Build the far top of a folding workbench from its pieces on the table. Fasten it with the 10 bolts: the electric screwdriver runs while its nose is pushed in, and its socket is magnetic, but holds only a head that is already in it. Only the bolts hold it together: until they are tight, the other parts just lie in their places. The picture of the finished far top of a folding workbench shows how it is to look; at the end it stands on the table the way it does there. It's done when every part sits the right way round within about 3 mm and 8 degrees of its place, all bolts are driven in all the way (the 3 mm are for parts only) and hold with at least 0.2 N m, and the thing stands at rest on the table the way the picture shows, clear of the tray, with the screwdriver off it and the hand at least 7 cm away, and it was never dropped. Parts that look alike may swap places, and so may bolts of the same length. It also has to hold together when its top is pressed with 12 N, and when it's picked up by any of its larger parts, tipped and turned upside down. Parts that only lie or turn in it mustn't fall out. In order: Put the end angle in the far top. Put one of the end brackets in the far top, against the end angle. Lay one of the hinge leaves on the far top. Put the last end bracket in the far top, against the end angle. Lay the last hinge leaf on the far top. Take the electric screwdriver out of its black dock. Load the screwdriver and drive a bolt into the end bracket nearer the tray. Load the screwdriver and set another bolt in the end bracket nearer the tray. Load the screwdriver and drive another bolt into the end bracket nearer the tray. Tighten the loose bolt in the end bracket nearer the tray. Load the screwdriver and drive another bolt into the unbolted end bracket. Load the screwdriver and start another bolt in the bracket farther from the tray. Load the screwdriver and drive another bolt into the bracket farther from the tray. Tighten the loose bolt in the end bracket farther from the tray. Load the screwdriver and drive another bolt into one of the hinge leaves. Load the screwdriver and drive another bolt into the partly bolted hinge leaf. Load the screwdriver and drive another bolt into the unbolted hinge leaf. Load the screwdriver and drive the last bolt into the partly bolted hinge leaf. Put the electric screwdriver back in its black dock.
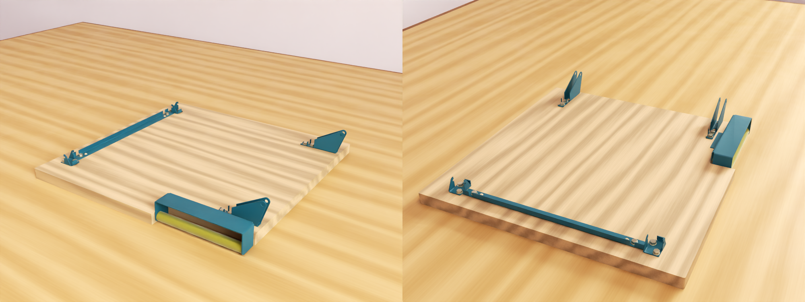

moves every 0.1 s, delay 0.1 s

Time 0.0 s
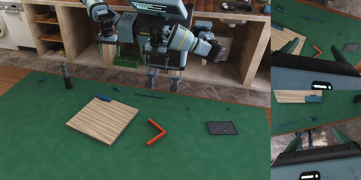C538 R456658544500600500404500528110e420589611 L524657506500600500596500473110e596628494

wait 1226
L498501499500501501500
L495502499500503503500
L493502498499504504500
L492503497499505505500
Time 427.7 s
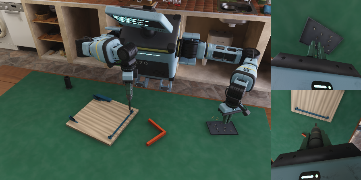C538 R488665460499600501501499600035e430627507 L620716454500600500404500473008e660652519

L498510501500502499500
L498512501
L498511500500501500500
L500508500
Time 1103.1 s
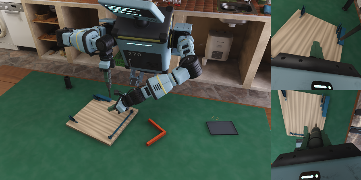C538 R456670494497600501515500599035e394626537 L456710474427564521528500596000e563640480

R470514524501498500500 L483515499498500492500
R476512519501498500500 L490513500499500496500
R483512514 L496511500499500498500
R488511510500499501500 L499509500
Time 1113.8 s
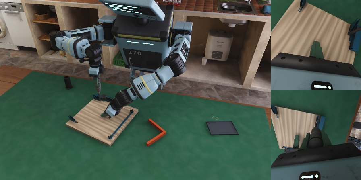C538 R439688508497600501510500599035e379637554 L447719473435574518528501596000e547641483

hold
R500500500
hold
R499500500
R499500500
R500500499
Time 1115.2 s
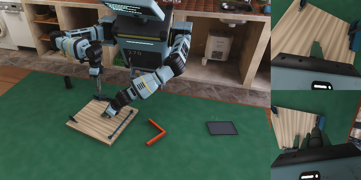C538 R439689508496600500510500599035e379637554 L447719473435574518528501596000e547641483

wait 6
Re502540497
hold
R499500499
hold
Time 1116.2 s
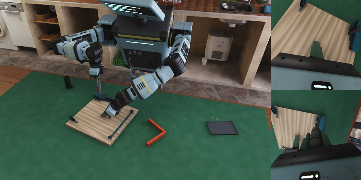C538 R439689508496600500510500599035e379647553 L447719473435574518528501596000e547641483

R500501500
R500502500
R500503500
R500503500
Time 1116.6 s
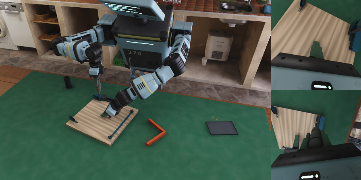C538 R439689508497600500510500599035e379647553 L447719473435574518528501596000e547641483

R500503500
hold
R500503500
hold
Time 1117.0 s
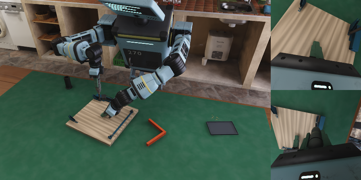C538 R439689508496600500510500599035e379647553 L447719473435574518528501596000e547641483

R500504500
hold
hold
hold
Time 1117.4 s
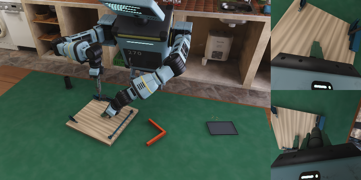C538 R439689508496600500510500599035e379647553 L447719473435574518528501596000e547641483

hold
hold
R500503500
hold
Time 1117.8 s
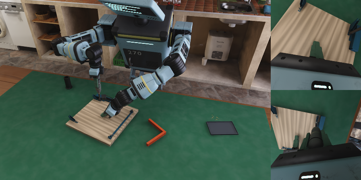C538 R439689508496600500510500599035e379647553 L447719473435574518528501596000e547641483

R500504500
hold
hold
hold
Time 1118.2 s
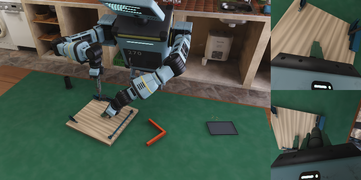C538 R439690508496600500510500599035e379647553 L447719473435574518528501596000e547641483

hold
hold
hold
hold
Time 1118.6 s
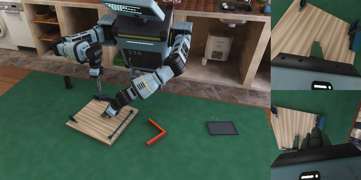C538 R439690508496600500510500599035e379648553 L447719473435574518528501596000e547641483

R500504500
hold
hold
hold
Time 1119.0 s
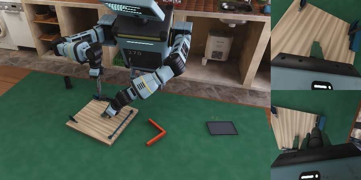C538 R439690508496600500510500599035e379648553 L447719473435574518528501596000e547641483

hold
hold
hold
hold
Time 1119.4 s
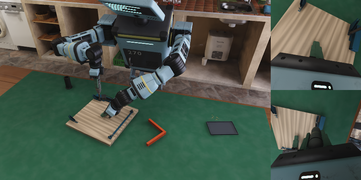C538 R439690508496600500509500600035e379648553 L447719473435574518528501596000e547641483

hold
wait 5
R500502500
R500501500
R500497500
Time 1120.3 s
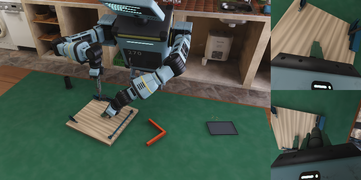C538 R439690508496600500510500599035e379648553 L447719473435574518528501596000e547641483

R499493500
R499489500
R499483500
R500485500
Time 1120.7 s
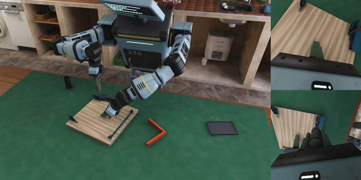C538 R439686509497600501510500599035e379646553 L447719473435574518528501596000e547641483

R500488500e500490500
R500491499e499488501
R500494499
R500497500e499493500
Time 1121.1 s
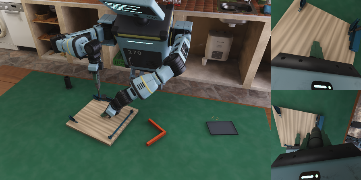C538 R439682508497600501510500599035e379642553 L447719473435574518528501596000e547641483

hold
hold
hold
hold
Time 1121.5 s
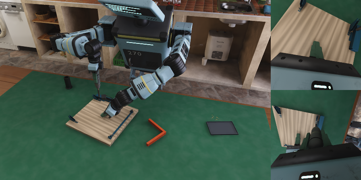C538 R439681509497600501510500599035e379641553 L447719473435574518528501596000e547641483

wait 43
R500498500 L500503501
R500494500 L500499501
R500489499 L501494501
R500481499e501488499 L502484501
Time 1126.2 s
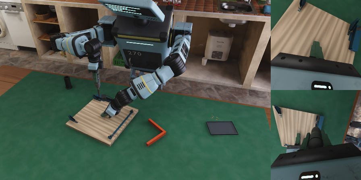C538 R439680508497600501510500599035e379640553 L447719473436574518528500596000e547641483

R500473501e501477501 L506476501499500499500
R495472504 L517476501498501498500
R488477508e493481515 L529479501497503496500
R478485515e486484529 L539481502496504494500
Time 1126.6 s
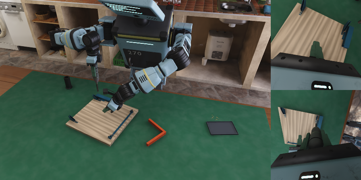C538 R437670510497600501510500599035e379633553 L453710473438576517529502596000e550632483

R468491522 L545481504494505493500e529462503
R462498528e480504545 L547485507495505493500
R459498530 L547484508495505492540e530468509
R459495527e485504551 L545478503494505493540e533472510
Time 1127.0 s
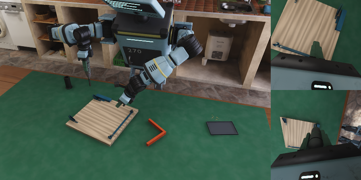C538 R422666520497600500510500599035e372631569 L472701475447583514536507593000e562616484

R460499528 L548487506496506492540e538487507
R460495526 L547479503495506493540e544490507
R460498527500500500500 L547480502495506492529e546496507
R458500527 L549483502496506492500e548504508
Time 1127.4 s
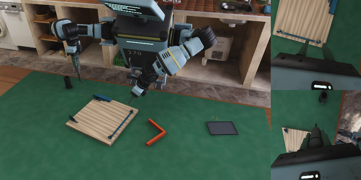C538 R402666533497600501510500599035e366635596 L496693477459590511545510589059e585607488

R458499526 L550481502496505492500e549508509
R460500525 L550481502496505492500e548513510
R464500524 L548482501496506492500e544516511
R471500521 L546483501496506492500e539517512
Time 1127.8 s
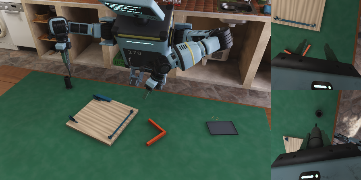C538 R386666543498600501510500599035e367637611 L515685478469595508552510585060e601610492

R478499516 L545481501496506492500
R486499510 L547482502497506491500e532510517
R492499506 L549482504497506491500
R496498502 L550482503497506492500e531514520
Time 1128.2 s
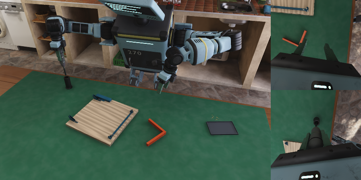C538 R377667550497600501510499599035e369639620 L535678480481598505561508579060e617616499

L549480503497506492500
L547483504497506492500e525514519
Re500501500 L542484504498505492500
L536487503499504493500
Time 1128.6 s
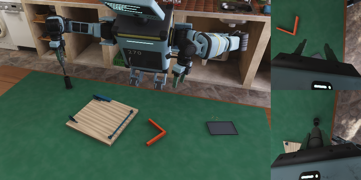C538 R377666550497600501510500599035e369639621 L556669481492600501568505573060e631622508

L528489501499503495500
L520491500499502496500
L513495500499502497500
L506497500
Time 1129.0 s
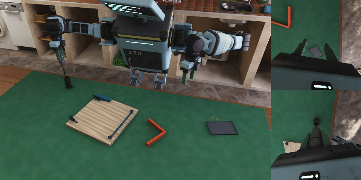C538 R377666550497600501510500599035e369640621 L567665482499600500571501570060e636625514

hold
hold
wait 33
R500500500
R501502501
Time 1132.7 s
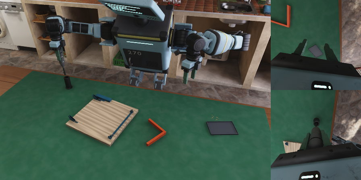C538 R377666550497600501510500599035e369640621 L568665482500600499572501570060e637625514

R502504501
R502510501
R501516501
R501522501
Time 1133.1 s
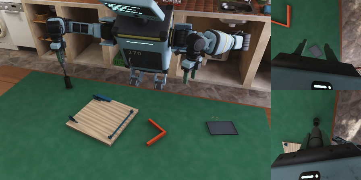C538 R377671550497600501510500599035e370640623 L568665482500600499572501570060e637625514

R501526501
R501526501
R501523501
R501518500
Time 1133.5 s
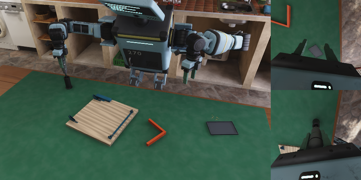C538 R378682550497600501510499599035e371641625 L568665482500600499572501570060e637625514

R501514499
R501509500
R501505500
R500502500
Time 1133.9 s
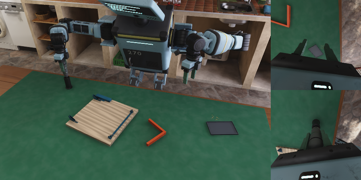C538 R378688550497600501510499599035e371641626 L568665482500600499572501570060e637625514

R500502500
R500504499
R501506499
R500506500
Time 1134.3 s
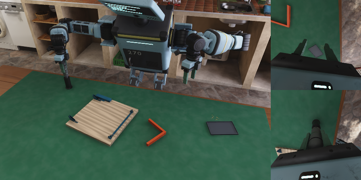C538 R378690550497600501510499599035e371641626 L568665482500600499572501570060e637625514

R500506500
R501504499
R501502499499500499500
hold
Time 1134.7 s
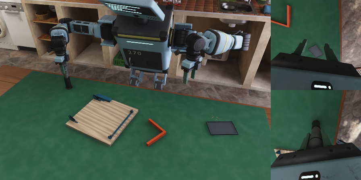C538 R378692550497600501510499599035e371641626 L568665482500600499572501570060e637625514

hold
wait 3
R502503499499500499525
hold
hold
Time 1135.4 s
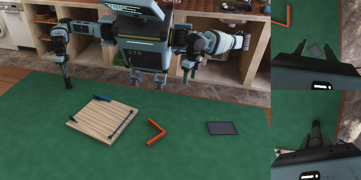C538 R378692550497600501510500599046e371641626 L568665482500600499572501570060e637625514

hold
R500499500500500500510
R499497500
R499494499
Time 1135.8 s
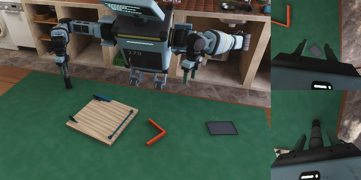C538 R378692550497600501510500599070e371641627 L568665482500600499572501570060e637625514

R499490500
R499486500
R500481500
R501476500
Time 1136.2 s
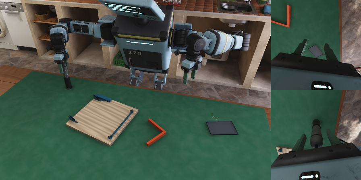C538 R378687550498600501510500599070e371641626 L568665482500600499572501570060e637625514

R501472499
R501472499
R500475500
R499479500
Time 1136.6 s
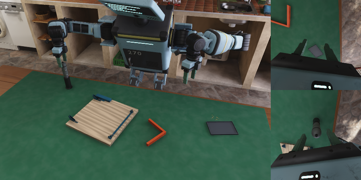C538 R378675550497600500510500599070e370640624 L568665482500600499572501570060e637625514

R499484499
R500487499
R500490500
R500494501
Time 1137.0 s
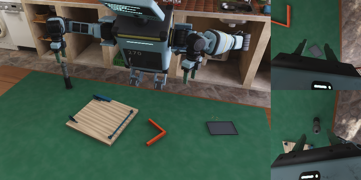C538 R378668550497600500510500599070e370639622 L568665482500600499572501570060e637625514

R500497501
R500499500
hold
hold
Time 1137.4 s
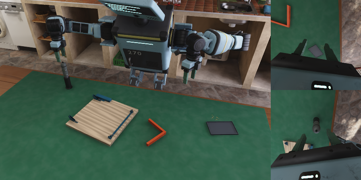C538 R378667550497600500510500599070e370639621 L568665482500600499572501570060e637625514

hold
hold
hold
hold
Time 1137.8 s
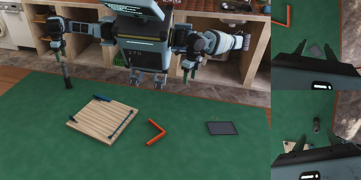C538 R378667550497600501510500599070e370639621 L568665482500600499572501570060e637625514

hold
hold
hold
hold
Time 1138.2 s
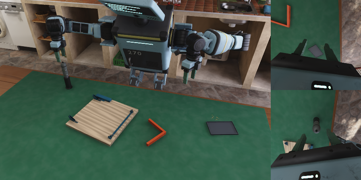C538 R378667550497600501510500599070e370639621 L568665482500600499572501570060e637625514

done
